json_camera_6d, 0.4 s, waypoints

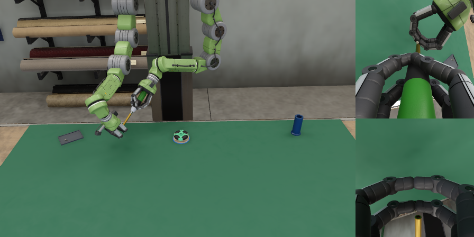R -287 73 1555, 24 54 81, -81 -35 48, 0, tips 18 -6 129, 18 5 128, -18 7 129, -18 -7 129. L -209 -60 1592, -49 86 -16, -82 -51 -26, 0, tips 21 0 142, 18 -7 146, -18 2 141, -18 10 146. Base. Camera 963, -3 -83 -55
{"right": {"position": [-0.287, 0.073, 1.555], "rotation": [-0.540, 0.766, -0.350, -0.807, -0.351, 0.476], "gripper": 0.000, "thumb": [0.018, -0.006, 0.129], "index": [0.018, 0.005, 0.128], "middle": [-0.018, 0.007, 0.129], "ring": [-0.018, -0.007, 0.129]}, "left": {"position": [-0.209, -0.060, 1.592], "rotation": [0.303, -0.006, -0.953, -0.818, -0.514, -0.257], "gripper": 0.000, "thumb": [0.021, 0.000, 0.142], "index": [0.018, -0.007, 0.146], "middle": [-0.018, 0.002, 0.141], "ring": [-0.018, 0.010, 0.146]}, "base": [0.000, 0.000, 0.000]}

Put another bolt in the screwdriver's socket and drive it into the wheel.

{"right": {"position": [-0.288, 0.073, 1.554], "rotation": [-0.540, 0.766, -0.350, -0.807, -0.351, 0.476], "gripper": 0.001, "thumb": [0.018, -0.002, 0.126], "index": [0.018, -0.003, 0.124], "middle": [-0.018, -0.003, 0.123], "ring": [-0.018, 0.003, 0.123]}, "left": {"position": [-0.209, -0.060, 1.592], "rotation": [0.513, 0.152, -0.845, -0.695, -0.504, -0.513], "gripper": 0.000, "thumb": [0.018, -0.023, 0.125], "index": [0.018, 0.038, 0.108], "middle": [-0.018, 0.034, 0.114], "ring": [-0.018, -0.035, 0.111]}, "base": [0.000, 0.000, 0.000]}
